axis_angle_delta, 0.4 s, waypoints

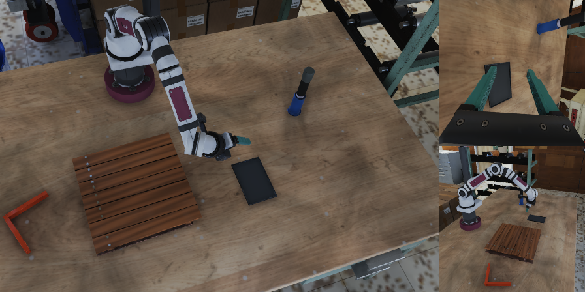R 418 233 130, -25 63 -74, 11 77 62, 60. Camera 1003 -117 1210, -47 24 -85, 32 94 8

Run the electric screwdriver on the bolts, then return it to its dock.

position: -3.4 9.6 1.3; rotation: 0.11 0.87 -0.48 27.0; gripper: 6.4
